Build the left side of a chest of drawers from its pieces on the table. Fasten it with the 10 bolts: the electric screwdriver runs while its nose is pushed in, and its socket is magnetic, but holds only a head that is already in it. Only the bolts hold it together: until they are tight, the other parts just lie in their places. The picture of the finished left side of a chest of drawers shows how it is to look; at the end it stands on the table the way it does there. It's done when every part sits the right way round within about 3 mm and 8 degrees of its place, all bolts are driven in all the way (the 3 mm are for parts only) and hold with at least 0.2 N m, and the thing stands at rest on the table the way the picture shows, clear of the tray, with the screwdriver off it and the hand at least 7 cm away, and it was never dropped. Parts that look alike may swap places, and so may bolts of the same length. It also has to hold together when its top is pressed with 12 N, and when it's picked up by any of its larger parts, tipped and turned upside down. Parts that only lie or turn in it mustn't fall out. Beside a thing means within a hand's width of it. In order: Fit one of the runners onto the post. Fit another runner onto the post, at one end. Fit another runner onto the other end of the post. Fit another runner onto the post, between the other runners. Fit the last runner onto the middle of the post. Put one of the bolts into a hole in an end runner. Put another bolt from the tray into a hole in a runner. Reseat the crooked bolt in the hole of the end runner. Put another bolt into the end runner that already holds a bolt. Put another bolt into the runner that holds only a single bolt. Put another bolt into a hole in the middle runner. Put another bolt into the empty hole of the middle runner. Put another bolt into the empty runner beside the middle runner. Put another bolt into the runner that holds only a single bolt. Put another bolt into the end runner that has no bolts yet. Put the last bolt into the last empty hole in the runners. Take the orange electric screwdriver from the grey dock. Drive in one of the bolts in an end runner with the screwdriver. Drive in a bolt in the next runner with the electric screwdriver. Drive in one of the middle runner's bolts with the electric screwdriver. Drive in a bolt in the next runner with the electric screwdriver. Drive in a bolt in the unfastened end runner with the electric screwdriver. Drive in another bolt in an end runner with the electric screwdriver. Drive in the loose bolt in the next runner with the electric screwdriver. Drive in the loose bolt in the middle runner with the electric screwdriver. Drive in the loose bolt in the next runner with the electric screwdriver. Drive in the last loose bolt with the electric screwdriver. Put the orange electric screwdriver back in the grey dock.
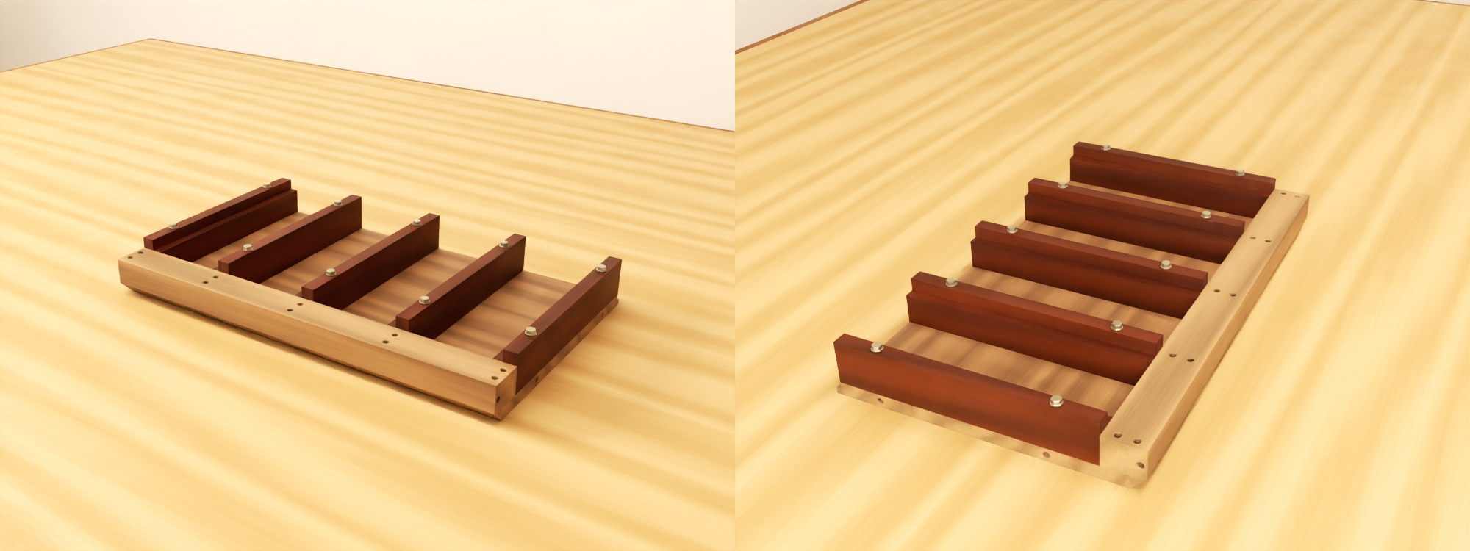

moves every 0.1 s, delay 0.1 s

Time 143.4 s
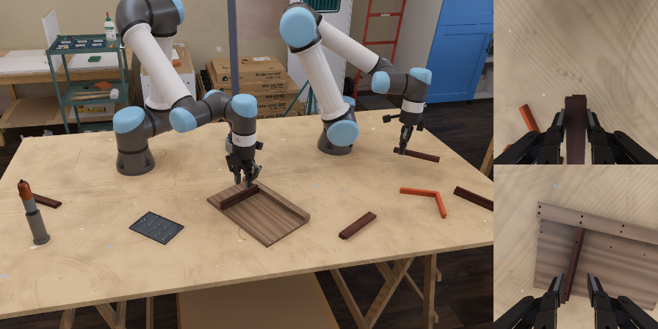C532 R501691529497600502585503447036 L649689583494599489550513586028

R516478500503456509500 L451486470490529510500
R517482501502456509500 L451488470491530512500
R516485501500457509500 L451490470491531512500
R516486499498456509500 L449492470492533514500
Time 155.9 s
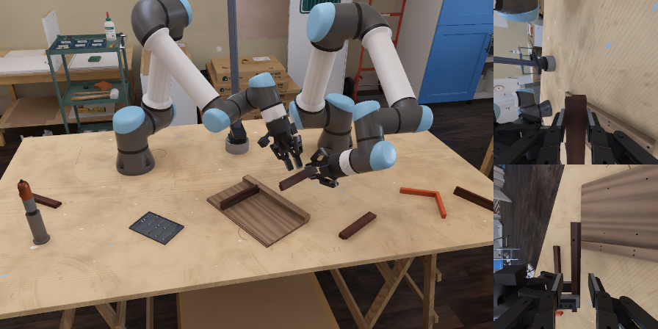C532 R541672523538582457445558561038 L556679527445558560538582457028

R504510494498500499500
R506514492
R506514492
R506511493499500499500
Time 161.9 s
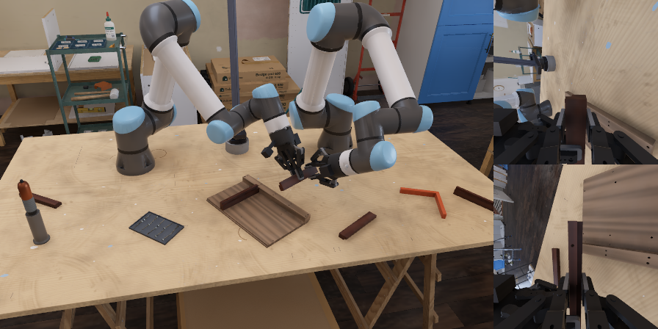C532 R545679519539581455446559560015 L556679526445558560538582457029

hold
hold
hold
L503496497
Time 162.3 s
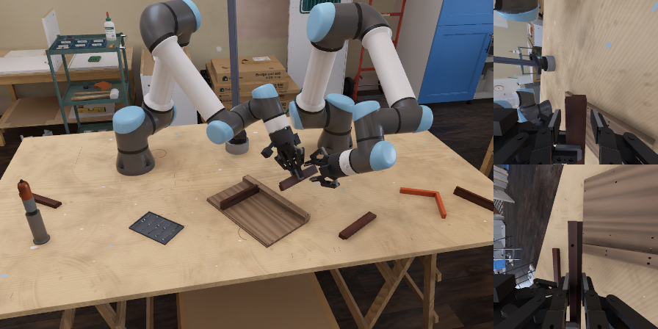C532 R545679519539580455446560559015 L556679526445558560539582457044

L509491491
R496499502 L518486485499506499500
R489498505 L528482482497515497504
R484501493504500503500 L535484485494525496500
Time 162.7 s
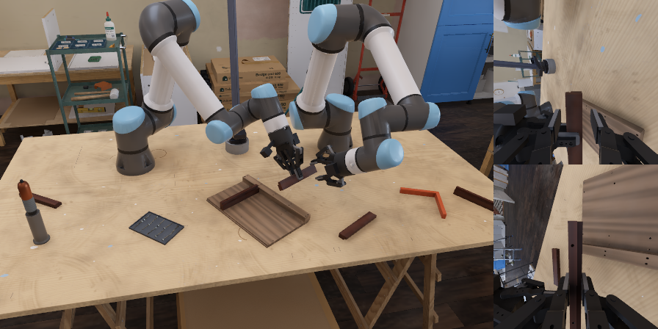C532 R543679520539580455446560559015 L561674522449559563537581454044

R483506473510500509500 L540490492491534495500
R486511458517500514500 L539498499490539495500
R489513452521500518500 L537501502488541496500
R490517452523501519500 L534504504488542498500
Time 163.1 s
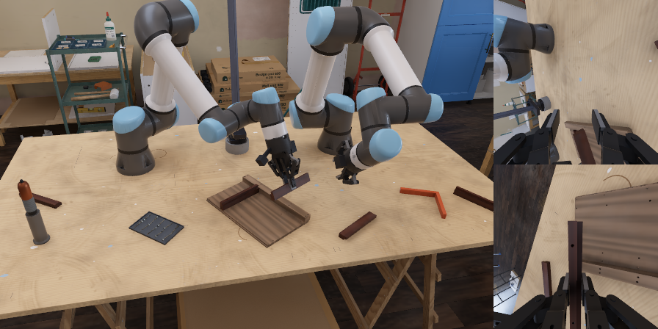C532 R537682507526592470438540568015 L578671519486570570512571431048

R489522455522501518500 L531505503488542499500
R491530463517500514500 L529507499488542501503
R494537474511500510500 L528509495487542503500
R497535485505500505500 L523511490488542505500
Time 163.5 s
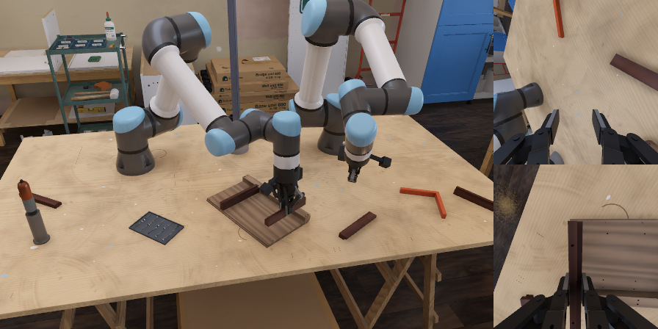C532 R533693490503600497433504575015 L591674519523582553466558426051

R499525495501500501500 L515511484489540506497
R500516499 L506511479490540508500
R500511500 L499511477491541509500
R499507500 L494511476493542510500
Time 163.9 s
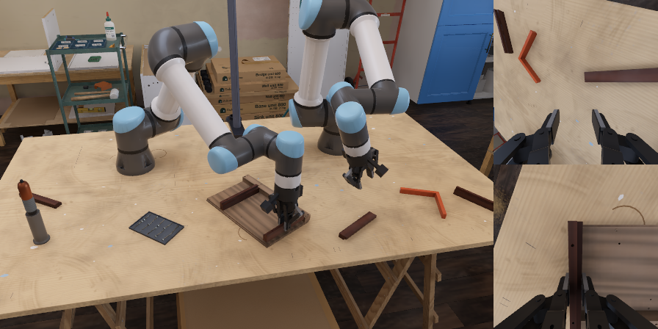C532 R533703487500600500434500575015 L596679511535591523423542453048

R500502500 L491511476494541511500
L488511476496541512500
L486511476498541513505
L484514475501541513500
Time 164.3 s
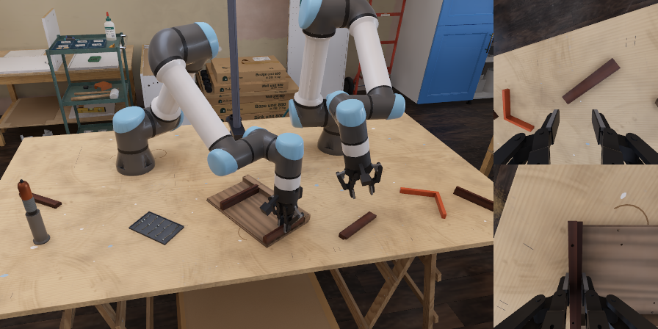C532 R533705487500600500434500575015 L592683501525597500403525505048

L484518475502540512497
L485525477504540512500
L487532482505537511500
L491534488504528508500
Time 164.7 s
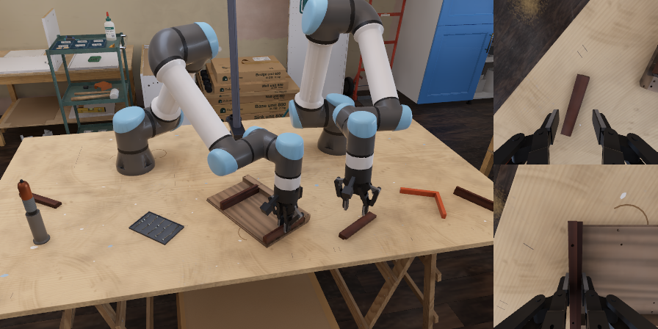C532 R533704487500600500434500575015 L586692491506600497420506559050

L496529494502515504500
L499518498
hold
L499501500
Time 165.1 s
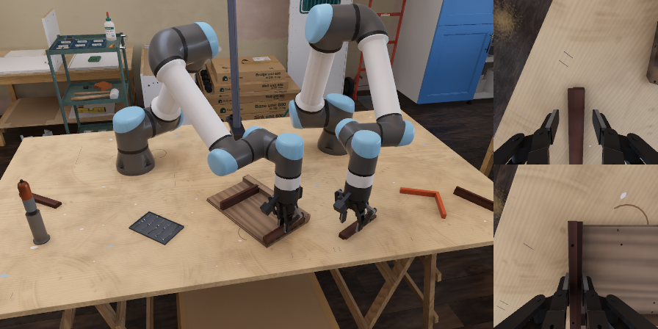C532 R533705487500600500434500575015 L584703489500600500433500574050

L499500500500501500500
hold
hold
hold
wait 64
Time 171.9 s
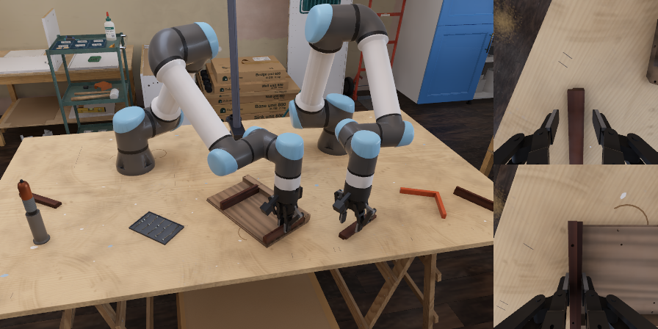C532 R533705487500600500434500575015 L584703489500600500433500575050

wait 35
R501501501
R502503502500500501500
R503504503
R502504502
R502504501
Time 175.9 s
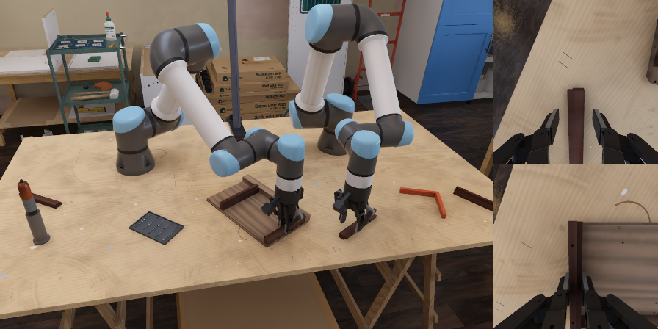C532 R534706488499600500434500575015 L584703489500600500433500575050

R501504501
R500503501
R500504500
hold
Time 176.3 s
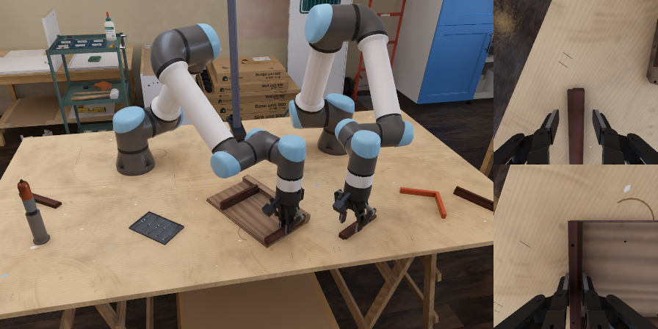C532 R534707488499600500434500575015 L584703489500600500433500575050

hold
R499503500500500500500
hold
hold
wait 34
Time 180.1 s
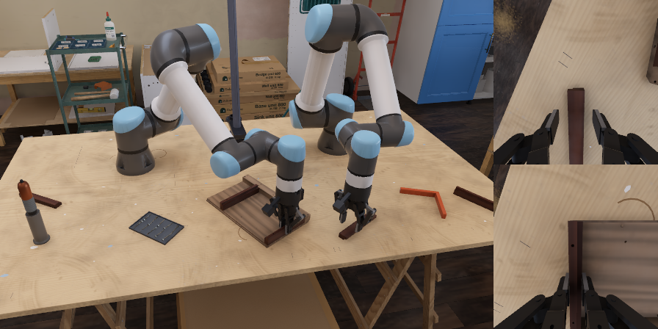C532 R534707488500600500434500575015 L584703489500600500433500575050

hold
hold
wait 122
L500501500500500500495
L500506500
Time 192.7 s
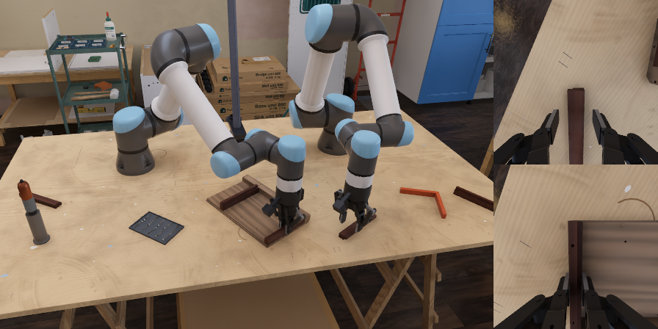C532 R534707488500600500433500575015 L584703489500600500433500575049

L499513500
L498515500
L499513499
L500509499
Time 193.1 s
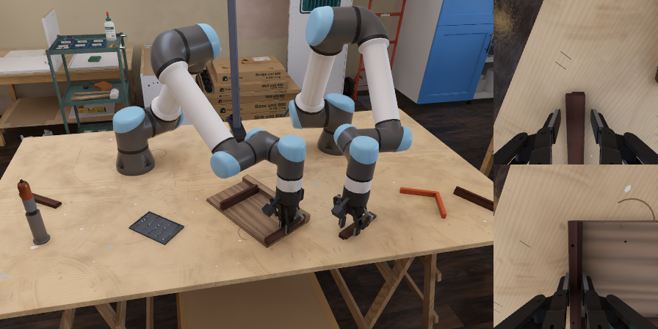C532 R534707488500600500433500575015 L584708489500600500433500575045

L500506500
L500503500
hold
hold
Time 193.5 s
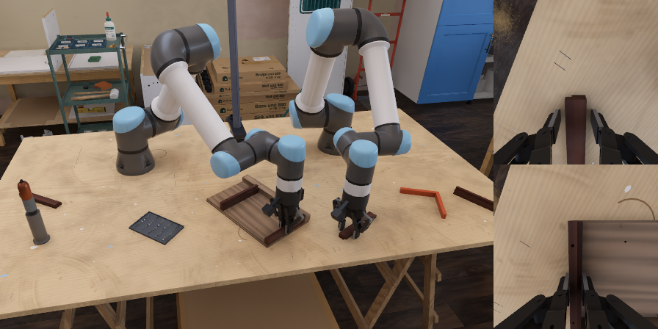C532 R534707488500600500433500575015 L584710489500600500433500575045

L500500500500500500460
L500500500500500500460
L500500500500500500460
L500501500500500500490
L500501500500500500490
